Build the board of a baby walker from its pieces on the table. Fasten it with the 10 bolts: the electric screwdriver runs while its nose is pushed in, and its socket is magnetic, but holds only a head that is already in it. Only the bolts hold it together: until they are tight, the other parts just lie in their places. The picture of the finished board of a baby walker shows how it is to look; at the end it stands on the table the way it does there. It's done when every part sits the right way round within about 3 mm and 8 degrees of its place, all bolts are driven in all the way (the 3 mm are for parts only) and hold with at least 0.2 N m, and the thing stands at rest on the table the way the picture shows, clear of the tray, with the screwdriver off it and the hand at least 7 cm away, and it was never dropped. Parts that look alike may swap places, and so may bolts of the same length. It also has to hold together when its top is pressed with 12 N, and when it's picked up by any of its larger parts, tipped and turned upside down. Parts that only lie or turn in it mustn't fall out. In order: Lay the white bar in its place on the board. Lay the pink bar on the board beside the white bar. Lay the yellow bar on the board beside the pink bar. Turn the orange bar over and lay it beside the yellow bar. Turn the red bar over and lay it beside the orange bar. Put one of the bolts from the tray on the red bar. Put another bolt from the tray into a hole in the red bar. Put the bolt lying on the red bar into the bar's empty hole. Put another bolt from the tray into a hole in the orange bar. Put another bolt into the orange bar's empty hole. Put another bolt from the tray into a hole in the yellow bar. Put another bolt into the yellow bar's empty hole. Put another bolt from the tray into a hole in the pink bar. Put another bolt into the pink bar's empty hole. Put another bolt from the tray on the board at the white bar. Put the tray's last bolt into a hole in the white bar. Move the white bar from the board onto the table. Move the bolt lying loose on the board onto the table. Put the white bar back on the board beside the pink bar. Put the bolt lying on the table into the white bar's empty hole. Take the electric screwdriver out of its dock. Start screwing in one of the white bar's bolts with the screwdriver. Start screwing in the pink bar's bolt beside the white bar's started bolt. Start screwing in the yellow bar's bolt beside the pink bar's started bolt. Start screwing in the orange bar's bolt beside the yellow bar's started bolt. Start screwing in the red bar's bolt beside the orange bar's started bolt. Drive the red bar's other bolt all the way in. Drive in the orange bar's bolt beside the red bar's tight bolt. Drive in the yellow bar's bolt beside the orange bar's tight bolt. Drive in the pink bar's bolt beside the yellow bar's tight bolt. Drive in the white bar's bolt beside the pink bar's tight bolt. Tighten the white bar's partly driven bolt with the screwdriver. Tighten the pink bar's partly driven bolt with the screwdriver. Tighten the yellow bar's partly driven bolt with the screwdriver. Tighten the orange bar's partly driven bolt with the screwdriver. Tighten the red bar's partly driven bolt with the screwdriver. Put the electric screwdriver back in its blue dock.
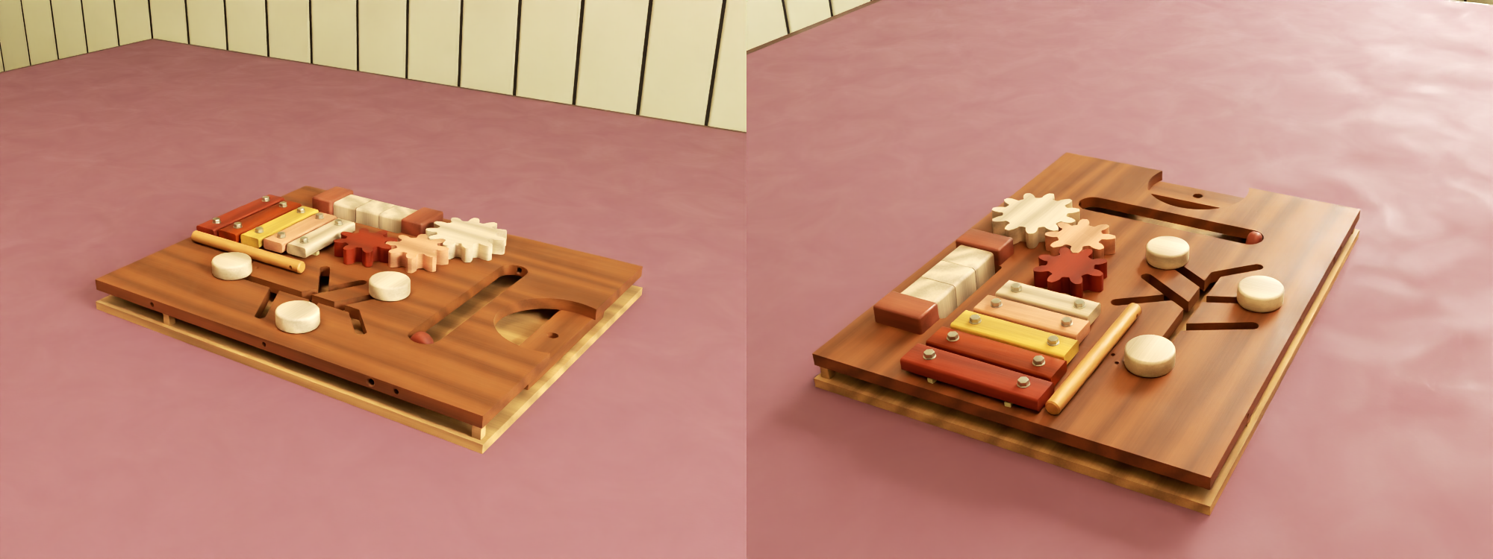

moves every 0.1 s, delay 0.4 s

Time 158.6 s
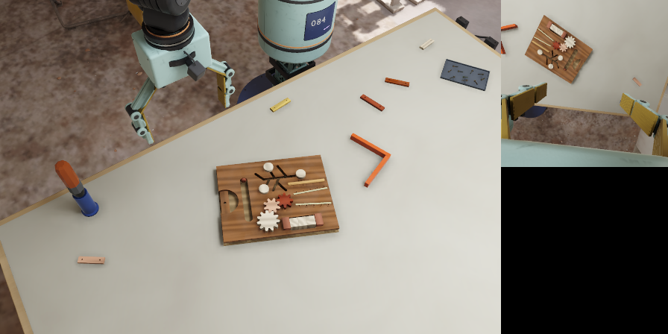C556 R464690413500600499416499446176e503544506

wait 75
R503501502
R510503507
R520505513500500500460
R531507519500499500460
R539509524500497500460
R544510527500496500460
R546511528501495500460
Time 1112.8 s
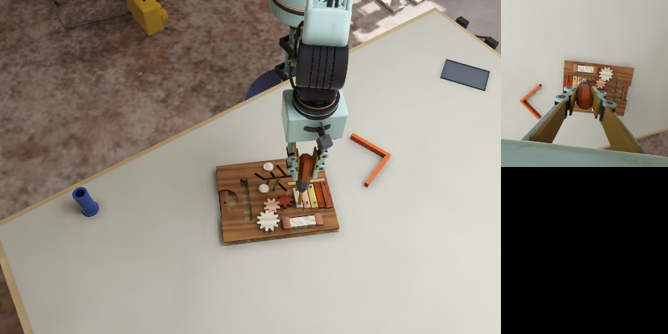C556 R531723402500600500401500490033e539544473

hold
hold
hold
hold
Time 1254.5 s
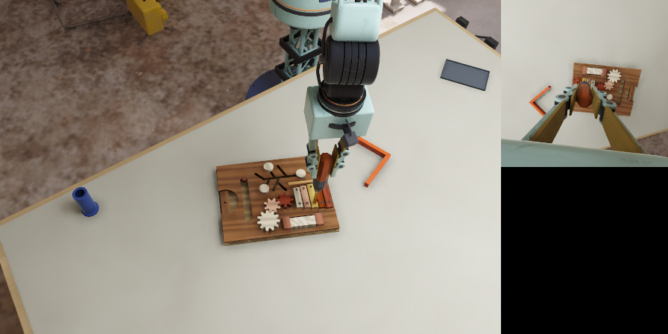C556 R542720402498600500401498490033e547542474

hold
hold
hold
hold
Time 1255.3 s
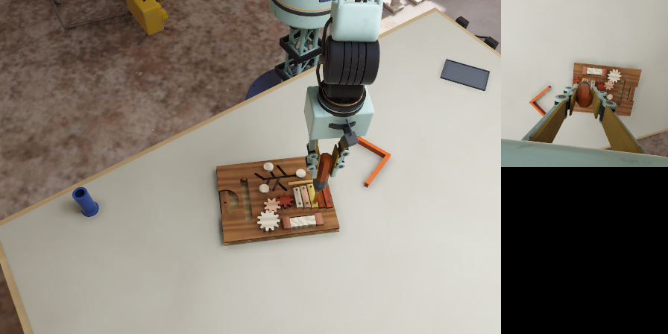C556 R542720402498600500401498490033e547542474

hold
hold
hold
hold
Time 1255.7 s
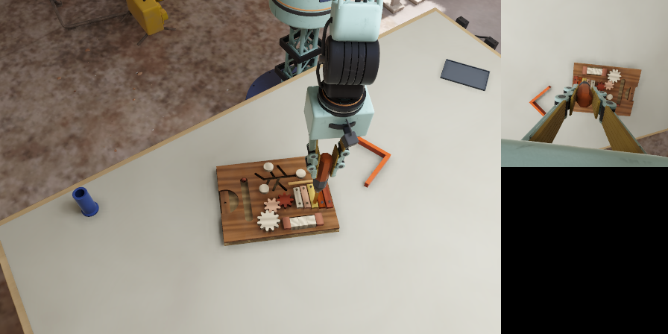C556 R542720402498600500401499490033e547542474

hold
hold
hold
hold
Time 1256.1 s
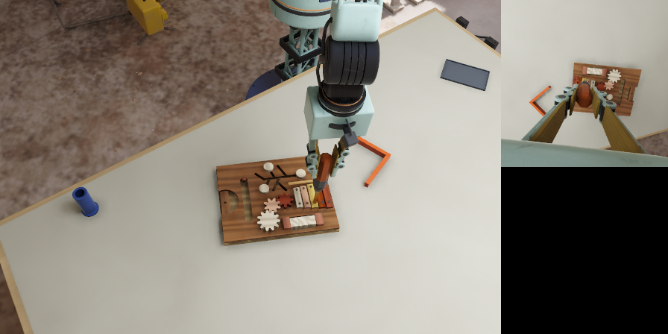C556 R542720402498600500401499490033e547542474

hold
hold
hold
hold
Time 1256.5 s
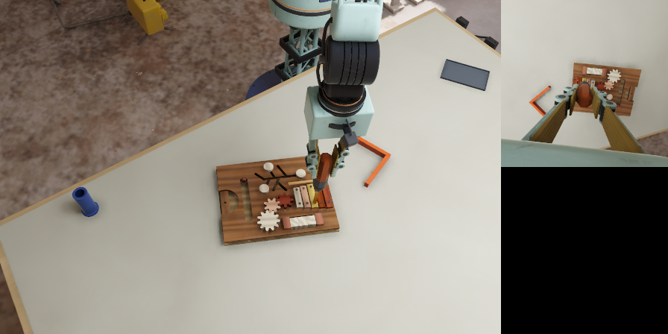C556 R542720402498600500401498490033e547542474

hold
hold
R500500500
R500502500
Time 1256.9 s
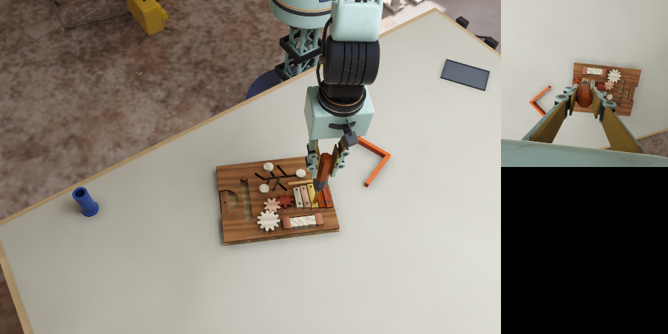C556 R542720402498600500401498490033e547542473

hold
R500502500
R500502500
hold
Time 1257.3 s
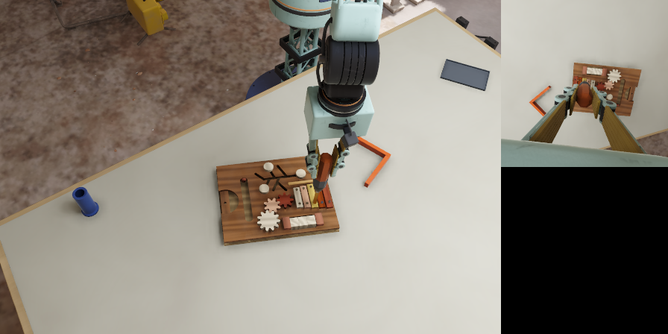C556 R542720402498600500401498490033e547542473

R500503501
hold
hold
hold
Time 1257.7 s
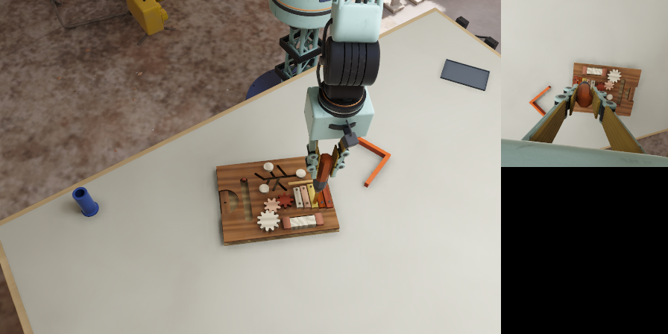C556 R542721402498600500401498490033e547543473

R500503500
hold
hold
hold
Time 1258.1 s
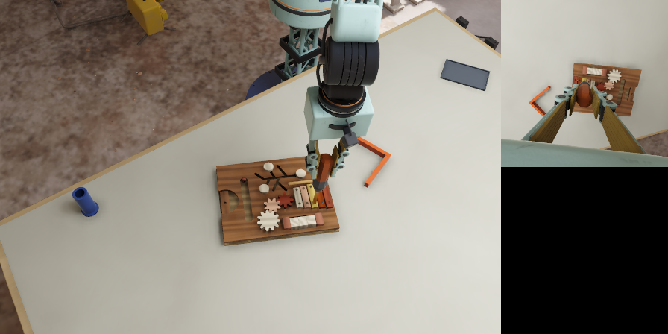C556 R542721402499600500401499490033e547543473

hold
hold
hold
R499503501
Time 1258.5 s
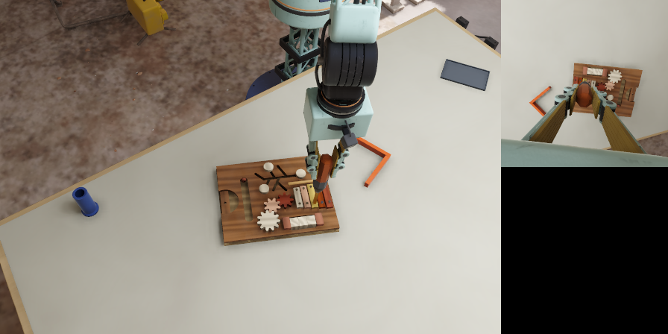C556 R542721402499600500400499490033e546543473

hold
R500504501
R500503501
hold
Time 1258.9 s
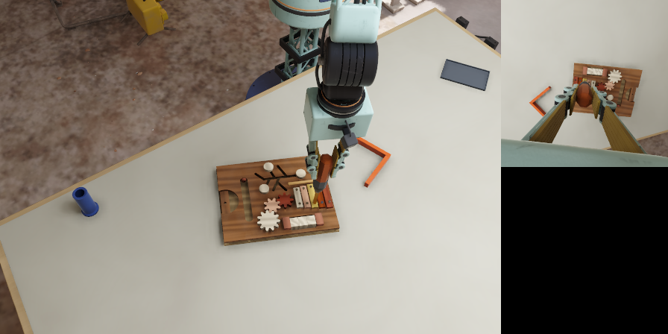C556 R542721402499600500401499490033e547543473

R499503501
R499503501
hold
R499502501
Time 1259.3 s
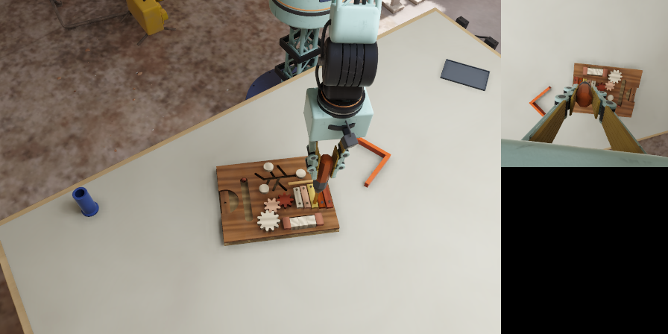C556 R542721402499600500401499490033e546543473

hold
hold
hold
hold
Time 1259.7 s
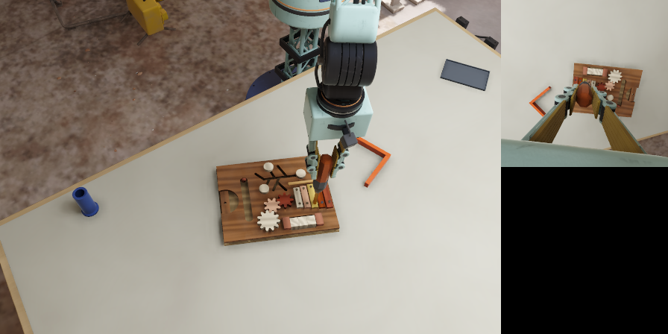C556 R542721402499600500400499490033e546543473

hold
hold
hold
hold
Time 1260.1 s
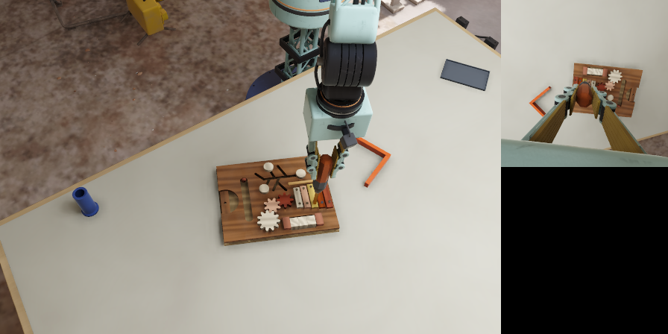C556 R542721402499600500400499490033e546543473

hold
R500500501
R500499501
hold
